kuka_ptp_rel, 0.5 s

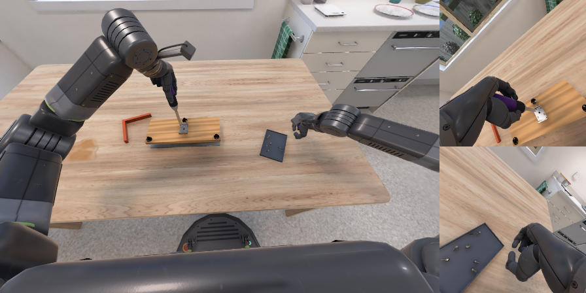R joints 71 75 -83 117 44 -57 62, 469 -345 56, 0 1 -100, 99 -11 0, 1, tips 18 35 107, 18 59 107, 6 43 74, -10 40 66, -22 39 59. L joints 77 32 -54 106 49 -103 57, 528 131 224, -5 1 -100, -100 -3 5, 22, tips 15 -28 124, 23 -63 124, 6 -66 124, -11 -43 57, -22 -42 51. Torso joints 242. Base. Head -3 53. Camera 109 -6 555, 53 -3 -85, -6 -100 0

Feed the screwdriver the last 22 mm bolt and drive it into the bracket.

R: GRIP(0.6)
L: PTP_REL {A1 -1.61, A2 0.82, A3 -0.41, A4 0.76, A5 -0.94, A6 1.24, A7 0.16}
L: GRIP(7.3)
